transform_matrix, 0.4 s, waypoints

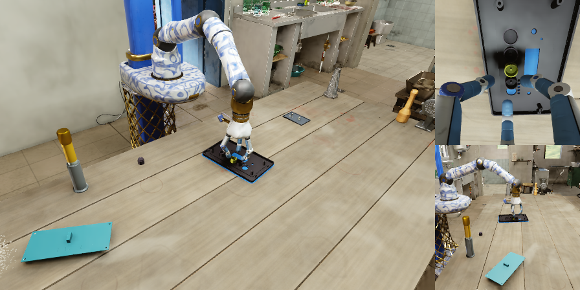R 655 -89 57, 0 0 -100, 42 91 0, 44, tips 0 -31 147, 26 15 147, -26 15 147. Base. Camera 1226 -725 679, -60 56 -57, 66 75 4
matrix: -0.908 0.418 -0.002 0.655 0.418 0.908 0.005 -0.089 0.004 0.003 -1.000 0.057; gripper: 0.044; thumb: 0.000 -0.031 0.147; index: 0.026 0.015 0.147; middle: -0.026 0.015 0.147
base: 0.000 0.000 0.000

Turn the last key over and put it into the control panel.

matrix: -0.606 0.795 0.001 0.549 0.795 0.606 0.003 -0.206 0.002 0.003 -1.000 0.058; gripper: 0.046; thumb: 0.000 -0.032 0.147; index: 0.027 0.016 0.147; middle: -0.027 0.015 0.147
